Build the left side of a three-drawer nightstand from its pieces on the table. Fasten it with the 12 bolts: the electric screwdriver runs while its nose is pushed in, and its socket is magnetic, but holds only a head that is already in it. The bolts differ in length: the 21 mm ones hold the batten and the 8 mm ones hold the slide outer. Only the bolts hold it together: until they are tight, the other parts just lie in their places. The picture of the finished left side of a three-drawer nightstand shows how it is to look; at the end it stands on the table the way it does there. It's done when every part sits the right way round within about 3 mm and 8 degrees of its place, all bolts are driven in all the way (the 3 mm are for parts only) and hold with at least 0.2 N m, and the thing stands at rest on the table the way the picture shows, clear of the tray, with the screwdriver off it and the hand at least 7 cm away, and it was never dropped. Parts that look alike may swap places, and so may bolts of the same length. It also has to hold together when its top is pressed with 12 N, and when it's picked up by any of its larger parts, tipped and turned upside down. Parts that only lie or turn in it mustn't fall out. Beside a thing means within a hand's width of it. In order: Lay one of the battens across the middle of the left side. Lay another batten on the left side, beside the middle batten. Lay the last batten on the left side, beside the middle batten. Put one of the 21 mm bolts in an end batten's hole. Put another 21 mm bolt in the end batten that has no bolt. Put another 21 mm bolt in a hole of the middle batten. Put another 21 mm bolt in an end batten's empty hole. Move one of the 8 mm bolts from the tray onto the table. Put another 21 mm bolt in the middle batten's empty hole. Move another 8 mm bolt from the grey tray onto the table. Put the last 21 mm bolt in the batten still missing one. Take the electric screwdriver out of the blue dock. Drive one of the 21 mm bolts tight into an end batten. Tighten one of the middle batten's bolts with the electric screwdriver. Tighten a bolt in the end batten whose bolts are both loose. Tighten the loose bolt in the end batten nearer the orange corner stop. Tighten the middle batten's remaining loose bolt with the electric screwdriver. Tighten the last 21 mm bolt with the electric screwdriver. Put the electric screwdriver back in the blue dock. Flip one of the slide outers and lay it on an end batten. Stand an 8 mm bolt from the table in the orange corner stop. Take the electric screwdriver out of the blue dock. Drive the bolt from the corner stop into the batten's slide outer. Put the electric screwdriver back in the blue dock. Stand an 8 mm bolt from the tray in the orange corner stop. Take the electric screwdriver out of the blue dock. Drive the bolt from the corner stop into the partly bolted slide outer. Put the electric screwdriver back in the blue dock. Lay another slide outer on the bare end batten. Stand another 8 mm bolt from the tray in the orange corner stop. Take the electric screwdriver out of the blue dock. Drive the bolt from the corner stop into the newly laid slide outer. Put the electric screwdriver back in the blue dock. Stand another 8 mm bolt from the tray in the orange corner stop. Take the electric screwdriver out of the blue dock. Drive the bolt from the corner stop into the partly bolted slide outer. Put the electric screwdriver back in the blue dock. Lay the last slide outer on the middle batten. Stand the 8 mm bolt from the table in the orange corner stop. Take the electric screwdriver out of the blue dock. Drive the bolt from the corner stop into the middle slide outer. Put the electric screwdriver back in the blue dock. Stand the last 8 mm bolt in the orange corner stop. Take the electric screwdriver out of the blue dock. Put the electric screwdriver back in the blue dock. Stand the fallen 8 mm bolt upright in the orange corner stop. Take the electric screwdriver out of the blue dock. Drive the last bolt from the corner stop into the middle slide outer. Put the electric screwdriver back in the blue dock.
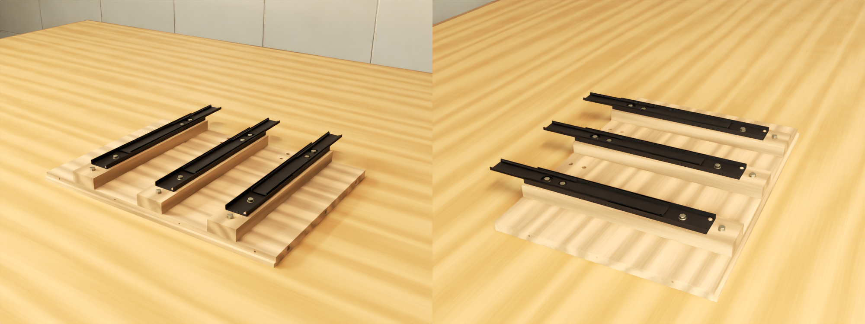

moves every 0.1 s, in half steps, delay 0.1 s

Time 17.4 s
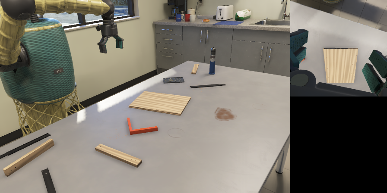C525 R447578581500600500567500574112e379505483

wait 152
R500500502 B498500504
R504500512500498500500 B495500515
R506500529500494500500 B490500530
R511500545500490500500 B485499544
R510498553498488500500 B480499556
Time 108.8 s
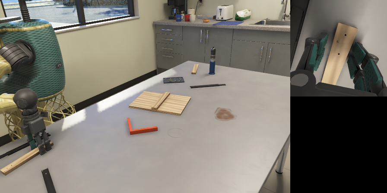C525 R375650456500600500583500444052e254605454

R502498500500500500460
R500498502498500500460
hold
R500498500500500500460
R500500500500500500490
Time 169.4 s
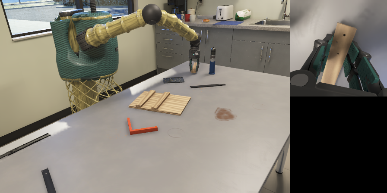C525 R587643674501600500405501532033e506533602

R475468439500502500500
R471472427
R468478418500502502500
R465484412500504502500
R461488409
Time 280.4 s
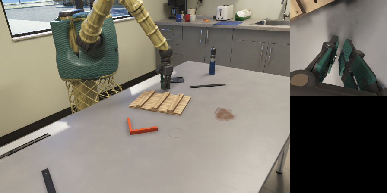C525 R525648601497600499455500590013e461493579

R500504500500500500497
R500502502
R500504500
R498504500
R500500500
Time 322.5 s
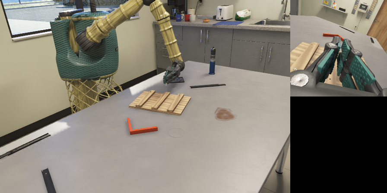C525 R525625573457505410410500543006e507510635

R493526497e506518489
R493536497
R493538497
R496534499
R498524500
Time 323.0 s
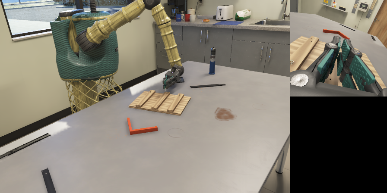C525 R524634572457505410410500543006e510518633

R498514500502498498500
R500506500
R500500500500500500500
hold
hold
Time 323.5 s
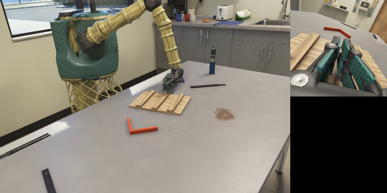C525 R523636572457505410410500543006e511519633

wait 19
R498500502
hold
R500502502
R500504500e501504492
R500504500
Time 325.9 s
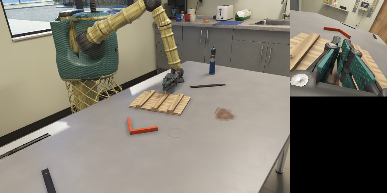C525 R523636572457505410410500543006e511519633

R500504500
R500504502
hold
R500502500
hold
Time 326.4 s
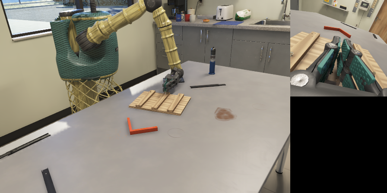C525 R523637572457505410410500543006e511520632

R498502500
R498504502
R498506502
R500498500
hold
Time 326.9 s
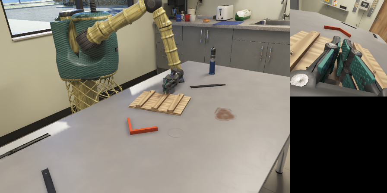C525 R523638572457505410410500543006e512521633

hold
hold
hold
hold
hold
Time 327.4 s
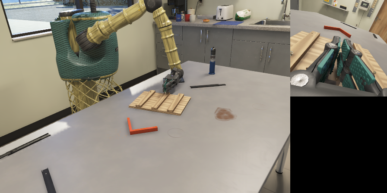C525 R523638572457505410410500543006e511520633

hold
hold
hold
hold
R500502500
hold
R500500500
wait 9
R498500500
hold
R500502500
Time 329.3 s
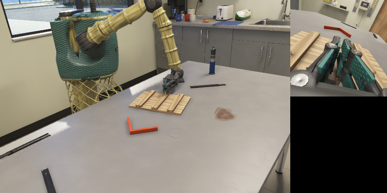C525 R523638572457505410410500543006e512521633

hold
R500502500
R500504500
R500504500
R500504500
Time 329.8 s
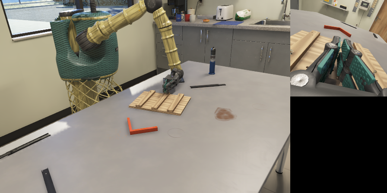C525 R523639572457505410410500543006e512522633

hold
hold
hold
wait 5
R500500500500500500514
R500500500500500500507
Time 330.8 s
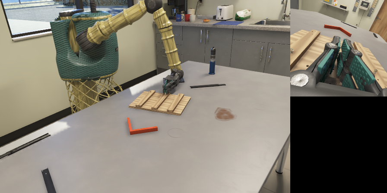C525 R523639572457506410410500543013e512522633

hold
hold
hold
hold
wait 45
R500494500
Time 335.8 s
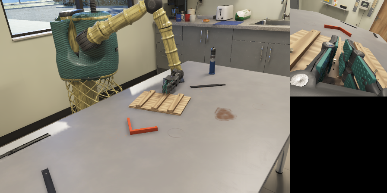C525 R523639572457505410410500543014e512522633

R500488502
R501484506506498497500
R506480513513498494500
R512476525521496491500
R515472536529494488500e452428477
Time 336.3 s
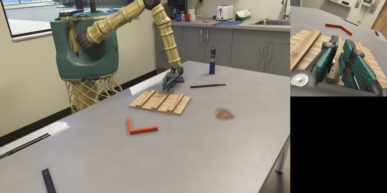C525 R525636574459513410409500542014e509516632

R524470551538492482500
R529472562546492481505e428416450
R535482574554490480500
R540494581560490479500e423442418
R547498586562488479500
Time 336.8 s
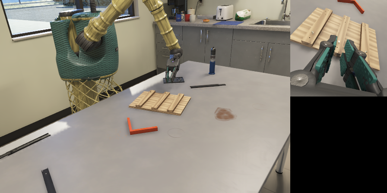C525 R533630593473559424405499532019e489493617

R552498592564488479503e431482401
R552502596564488481500
R551512598564488483503e454528389
R548522596564488485500
R542530595567488486500
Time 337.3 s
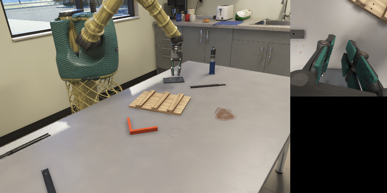C525 R547632620493595469402499521025e476495591

R537532586563488489500e482584391
R535530574557490490500
R531528558549492491500
R523526545542492494505
R515522532532494495500
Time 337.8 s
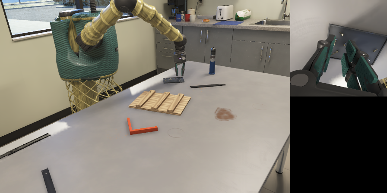C525 R555639639501599516401499511030e474517569

R511520521522496497497
R506514511514498498500
hold
hold
R500500500
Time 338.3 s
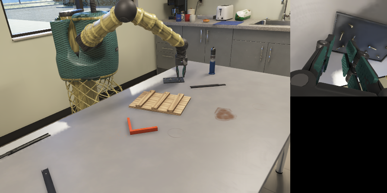C525 R557642642502596527400500509027e473524564

hold
hold
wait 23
R500500500500500500493
R498502502
R498506502500500500487e502508498
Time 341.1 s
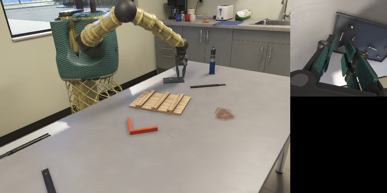C525 R557642642502596527400500509020e473524564

R498508502500498500500
R498510500
R500510500
R500510502
R500510502
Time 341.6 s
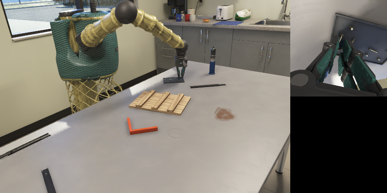C525 R557645642502596527400500508011e474526564

R500510500
R502508500
R502506500
R500504502
R498504502
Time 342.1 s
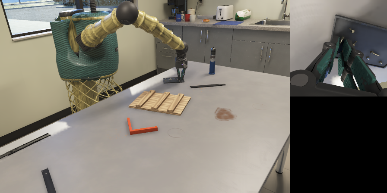C525 R557647642502596527400499508011e475527564

R498504500
R500500500
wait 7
R498500500
R498500498
R499500496498500500489
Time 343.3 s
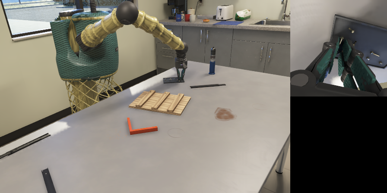C525 R557647642502596527400500508011e475527564

R500500498
hold
hold
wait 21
R500496500
R498490498
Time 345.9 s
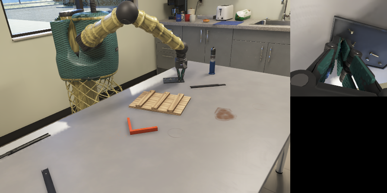C525 R557647641502596527400499508006e475527565

R493486493
R488482486
R482480476
R477478467
R470478458
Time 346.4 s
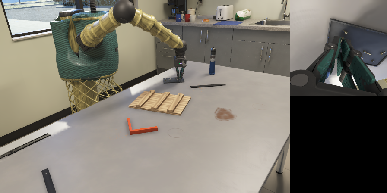C525 R553643637502596527400500508006e468524560

R462480447e441500458
R457488440
R454502436
R459510439
R462516447
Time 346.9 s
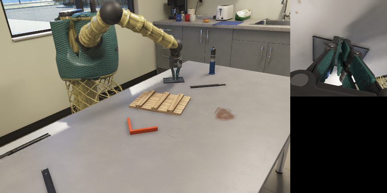C525 R543640621502596527400500508006e451525549

R469518454e458518472
R472518462
R478516473
R483512482
R491508491
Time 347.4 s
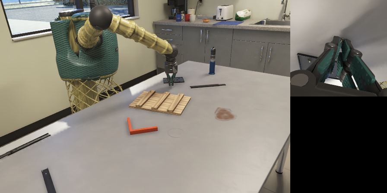C525 R535645610502596527400500508006e443529543

R497504496
hold
hold
hold
hold
hold
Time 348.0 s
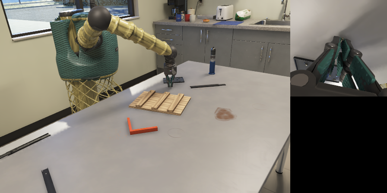C525 R534646609502596527400499508006e442529543

hold
R498502500
R498504500
R500506500
R500506500
R498506500
R498504500
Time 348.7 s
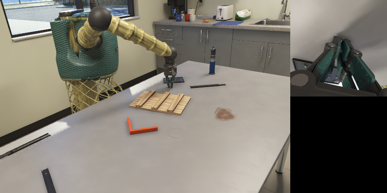C525 R534648609502596527400499508006e443530543

R500504500
R500504500
R500504502
R500500502
hold
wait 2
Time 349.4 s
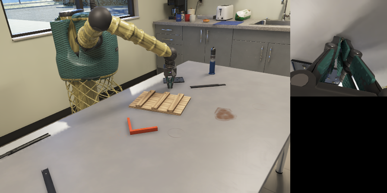C525 R534648609502596527400499508006e443530543

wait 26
R500500500500500500514
R500500500500500500506
hold
hold
hold
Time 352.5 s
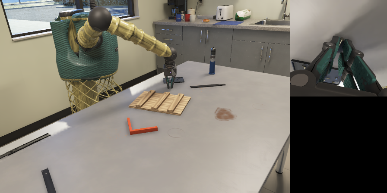C525 R534648609502596527400499508012e443530543

hold
R500498502
R500496502
R500492500496500499500
R501488492492500499500
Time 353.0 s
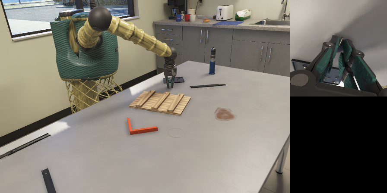C525 R534647609502597526400500508013e443529544

R500488486486500502500
R499490478478502503500
R498490474472502502506
R496492472472502502500
R496492474474502504514
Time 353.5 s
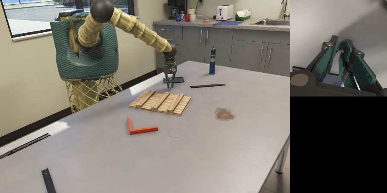C525 R533645602501600506400500509019e447518551

R497494480480500503500e518472526
R499498490488500502500
R497498496
hold
hold
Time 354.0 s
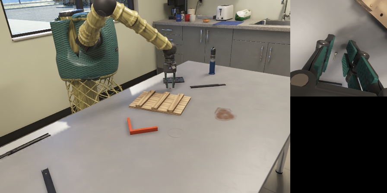C525 R533644599500600496400500510027e449514554

hold
hold
hold
hold
hold
hold
R500500500
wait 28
R500500502498500500492
R502502502
R502506502500502500484
R500510502
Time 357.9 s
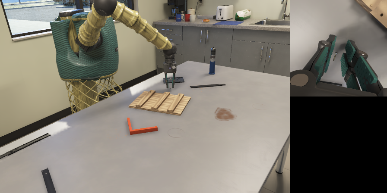C525 R533644599499600496400500510018e450514555

R498512502
R498512502
R498510500500502500500
R498510500
R500508500
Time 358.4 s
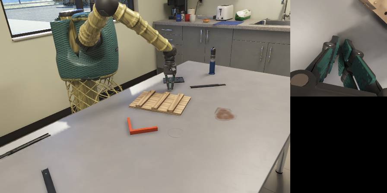C525 R533648600499600496401500511011e452515555

R500506502
R500504502
R500504500
R500504498
R500504500
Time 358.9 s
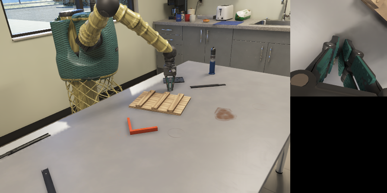C525 R533649600499600496401500511011e453515555

R500500500
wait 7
R498500500
R496500501498500500489
hold
hold
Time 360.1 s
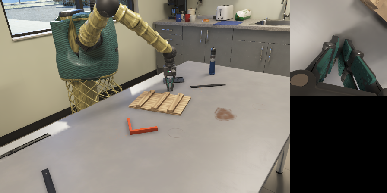C525 R533649599499600496401500511012e453515555

hold
hold
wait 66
R500494502
R500484500
R499470496496502501500
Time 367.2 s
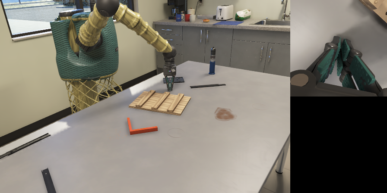C525 R533648599499600495401500511006e452514556

R498460488490506501500
R499454478484510504500
R499450466479514505500e503456532
R497446450471518508500
R493446438465520511500e515448550
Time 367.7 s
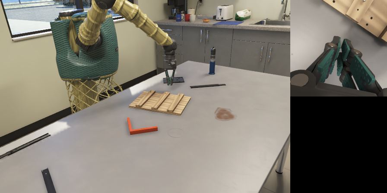C525 R532637593496598482402500520006e450506560

R493450426462522514500
R496456416458524514500
R499464407456526518500e552472563
R498474403456526520500
R494482402457526522500e571504556
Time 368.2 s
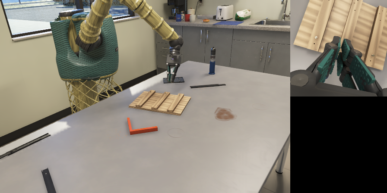C525 R531625570476584452409498542006e457495575

R492486404457526524500
R492490404459526526500e581534545
R496494404460526528500
R496500406460528532500e589570532
R497506411462526534500
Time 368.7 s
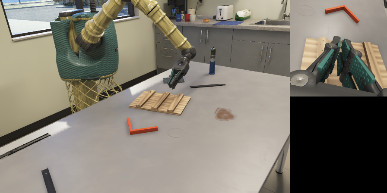C525 R529622541441549436426498567006e482505588

R496512420466524531500
R494512430470522529500e566594509
R494512444475518526500
R494514458483514521500e549572519
R498512474486508516500
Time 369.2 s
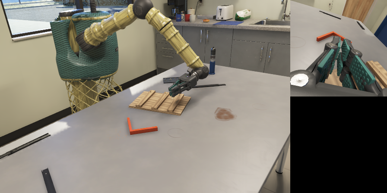C525 R528625523420517442441499581006e499528592

R501506490492504511500e529536522
R499502496497502505500
hold
hold
hold
hold
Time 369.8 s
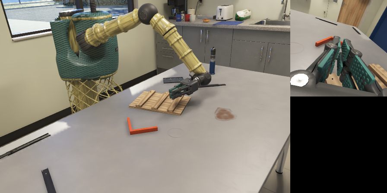C525 R528626522418511443443500582006e502533595

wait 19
R498504502
R496512503
R495522505
R491530507
R493530509
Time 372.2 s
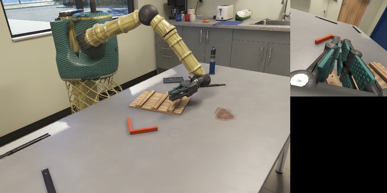C525 R527631523418511443443500582006e503535595

R495526509
R499518506
R498512502
R500506502
hold
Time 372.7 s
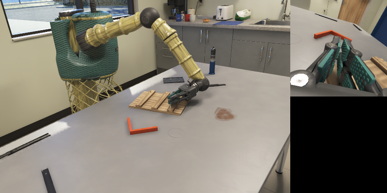C525 R526636524418511443443500582006e505538595

hold
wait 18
R500500500
R500502500
R500504502500502498500
R500504502
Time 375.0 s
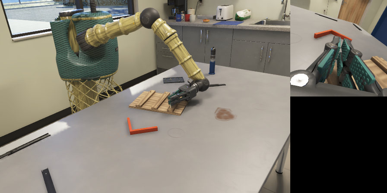C525 R527636524418511443443500582006e505539595

R500502502500500500500
hold
R500500500
R498502500
R498502500
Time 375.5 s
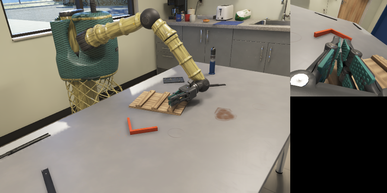C525 R527637524418511444443500582006e505539595

R500502500
R500504500
R500506500
R500500500
hold
